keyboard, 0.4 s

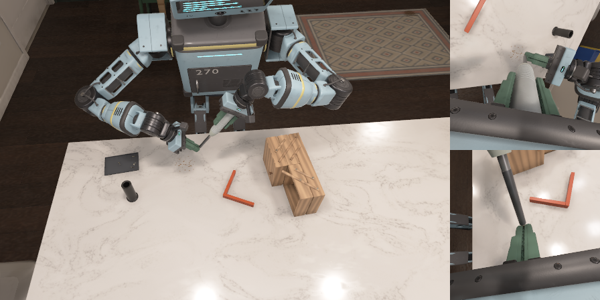R -122 997 754, 68 73 5, 8 -1 -100, 2. L -20 861 763, -55 84 -5, -83 -55 -7, 32. Base. Camera 1166, -1 80 60, 100 1 0

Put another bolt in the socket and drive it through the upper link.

R> d3 r3 s1 l3 x2 L> x31
